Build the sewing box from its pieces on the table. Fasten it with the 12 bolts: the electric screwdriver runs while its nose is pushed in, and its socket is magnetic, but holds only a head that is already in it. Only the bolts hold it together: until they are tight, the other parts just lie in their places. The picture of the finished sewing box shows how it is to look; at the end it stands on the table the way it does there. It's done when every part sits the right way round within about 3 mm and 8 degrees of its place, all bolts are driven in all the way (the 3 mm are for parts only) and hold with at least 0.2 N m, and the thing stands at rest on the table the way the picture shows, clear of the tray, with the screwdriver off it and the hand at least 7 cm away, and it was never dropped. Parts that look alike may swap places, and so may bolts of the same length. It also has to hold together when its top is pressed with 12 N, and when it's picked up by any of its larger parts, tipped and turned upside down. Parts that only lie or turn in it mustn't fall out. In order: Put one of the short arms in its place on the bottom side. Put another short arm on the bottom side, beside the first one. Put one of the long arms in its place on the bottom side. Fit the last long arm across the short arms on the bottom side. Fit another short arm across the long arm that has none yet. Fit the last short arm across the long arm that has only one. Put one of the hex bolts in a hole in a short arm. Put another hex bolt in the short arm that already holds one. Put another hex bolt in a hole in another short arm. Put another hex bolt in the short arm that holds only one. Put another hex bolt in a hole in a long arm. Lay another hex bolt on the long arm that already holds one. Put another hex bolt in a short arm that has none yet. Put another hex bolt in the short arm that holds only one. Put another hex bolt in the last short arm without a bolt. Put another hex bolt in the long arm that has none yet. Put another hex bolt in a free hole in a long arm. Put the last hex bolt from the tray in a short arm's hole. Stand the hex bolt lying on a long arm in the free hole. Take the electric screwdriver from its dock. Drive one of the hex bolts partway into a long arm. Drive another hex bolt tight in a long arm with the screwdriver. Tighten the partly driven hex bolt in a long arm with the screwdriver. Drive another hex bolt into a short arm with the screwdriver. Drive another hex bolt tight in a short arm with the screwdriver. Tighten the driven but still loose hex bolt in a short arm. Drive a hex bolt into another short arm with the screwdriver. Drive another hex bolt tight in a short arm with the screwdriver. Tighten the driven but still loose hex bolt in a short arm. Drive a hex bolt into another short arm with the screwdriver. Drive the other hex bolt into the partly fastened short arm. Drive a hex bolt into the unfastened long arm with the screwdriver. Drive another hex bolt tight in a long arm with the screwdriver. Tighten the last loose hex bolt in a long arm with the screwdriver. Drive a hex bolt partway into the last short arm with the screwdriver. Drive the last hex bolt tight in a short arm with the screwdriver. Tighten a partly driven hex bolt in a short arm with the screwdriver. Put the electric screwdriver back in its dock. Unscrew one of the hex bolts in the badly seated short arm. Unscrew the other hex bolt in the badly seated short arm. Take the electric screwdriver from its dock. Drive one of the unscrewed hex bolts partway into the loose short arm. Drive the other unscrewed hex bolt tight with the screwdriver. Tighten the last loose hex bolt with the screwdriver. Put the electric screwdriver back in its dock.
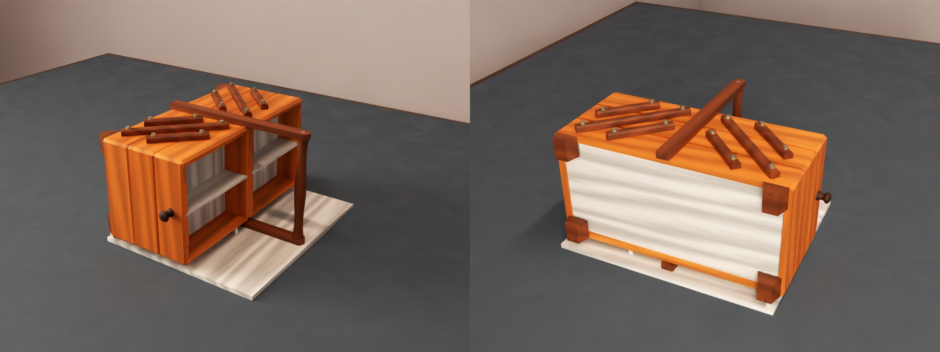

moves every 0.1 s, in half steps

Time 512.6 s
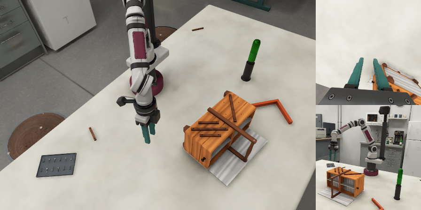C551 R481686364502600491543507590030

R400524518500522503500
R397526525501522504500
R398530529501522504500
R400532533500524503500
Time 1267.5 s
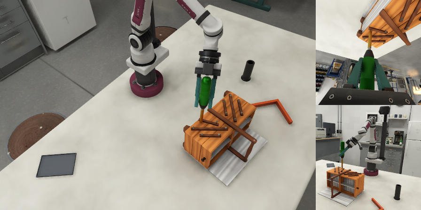C551 R530662377486573433598500479032

hold
hold
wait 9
R500500500
R500494500
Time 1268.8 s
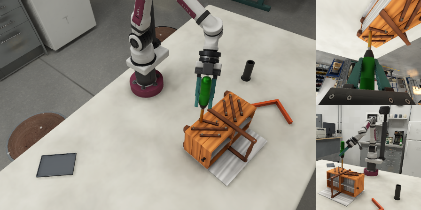C551 R530662377486573433598500479032

R500488500
R500484500
R500486500
R499488498
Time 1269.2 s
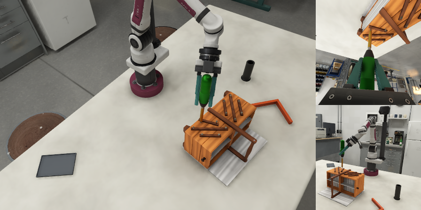C551 R530659377486573433598500479032

R496486498500502500500
R487486489500506500500
R470488475498510501500
R461490469498512501500
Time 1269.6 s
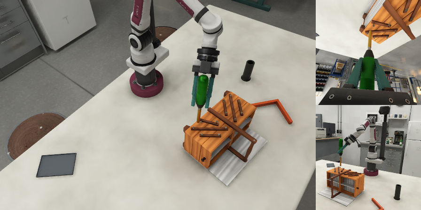C551 R525657373482573434597500474032

R468496473498512501500
R481500484
hold
hold
R500498500
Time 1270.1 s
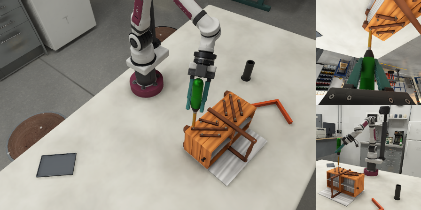C551 R522657370479572434595500470032

hold
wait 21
R501502502
R501506502502500499500
R501508502
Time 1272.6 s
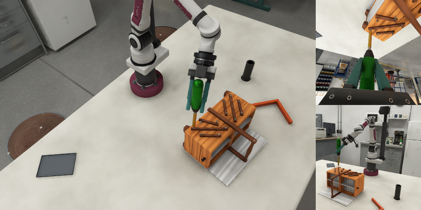C551 R522658370480573435595500470032

R500508500
R500506500
R500506500
R500504500
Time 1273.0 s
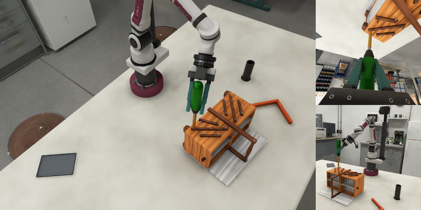C551 R522659370480573435595500470032

R499502498
hold
hold
hold
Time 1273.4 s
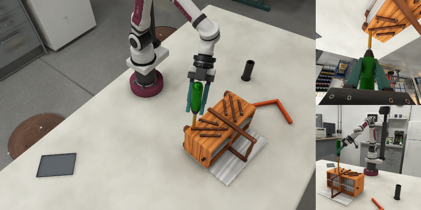C551 R522660370480573435596500470032

hold
hold
hold
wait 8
R498500501
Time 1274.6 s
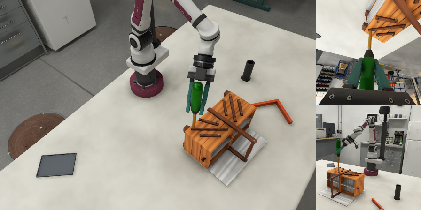C551 R522660370480573435595500470032

R498502501
R498504501
R500506500
R500506500
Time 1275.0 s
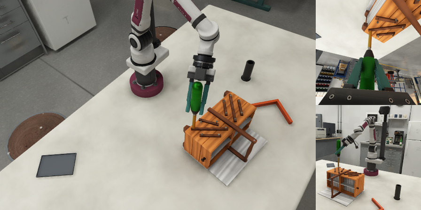C551 R522660370480573435596500470032

R500506500
hold
R500506500
hold
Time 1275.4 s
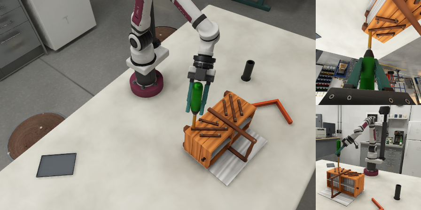C551 R522660370480573435596500470032

hold
hold
hold
hold
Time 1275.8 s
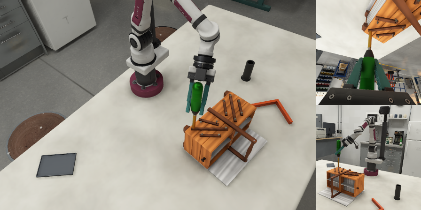C551 R522661370480573435596500470032

hold
hold
hold
hold
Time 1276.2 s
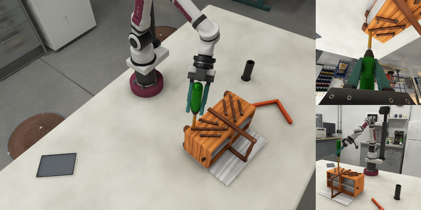C551 R522661370480573435596500470032

R500506500
R500508500
hold
R499506498
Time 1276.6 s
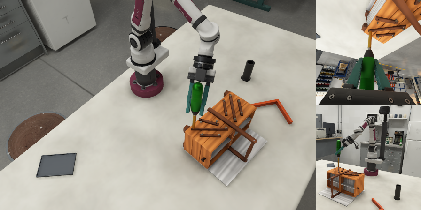C551 R522661370480573435596500470032

hold
hold
hold
hold
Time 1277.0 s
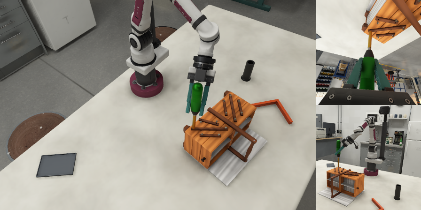C551 R522661370480573435596500470032

hold
hold
hold
hold
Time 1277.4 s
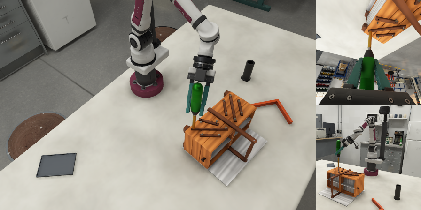C551 R522661370480573435596500470032

R500504500
R500500500
R500496500
R499494498
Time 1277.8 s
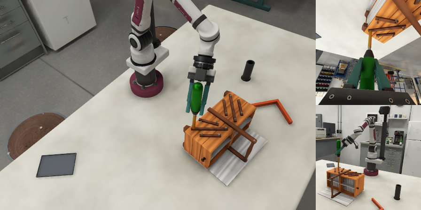C551 R522661370480573435596500470032

R499490498
R500488500
R503486500
R507484500
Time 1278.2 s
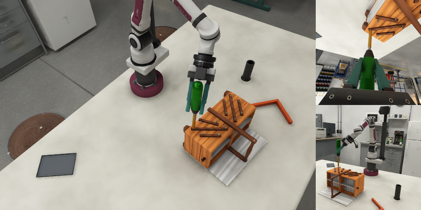C551 R522659370480573435595500470032

R524484500499494498500
R550486498499486498500
R569490497500480500500
R581496496500476500500
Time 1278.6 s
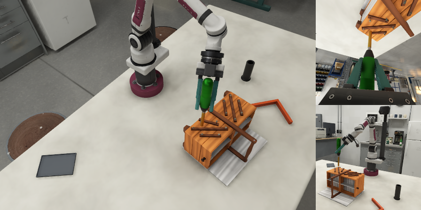C551 R531656370485573433598500478032

R585498495499476498500
R585500495499476498500
R574500496500478500500
R552502497500484500500
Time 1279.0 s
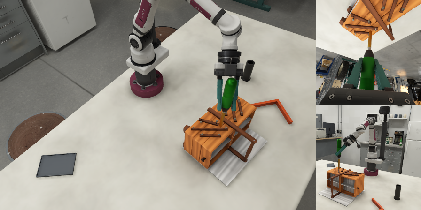C551 R548656369496573432600501494032

R529502499499490498500
R513500501
hold
hold
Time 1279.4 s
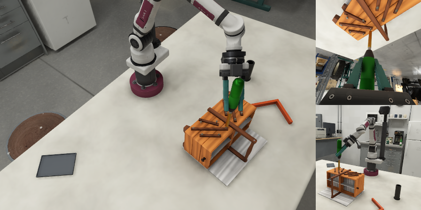C551 R552657369499573431600500499032

hold
hold
R500498500
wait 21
R500500500
R499506498
R498510497503500500500
R499508498
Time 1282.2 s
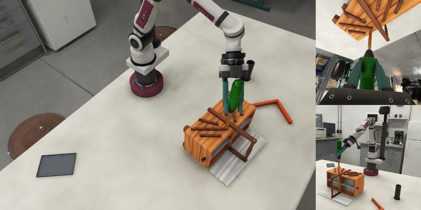C551 R552658368499573432600500499032

R501506502
R501506502
R501504502
R501502504
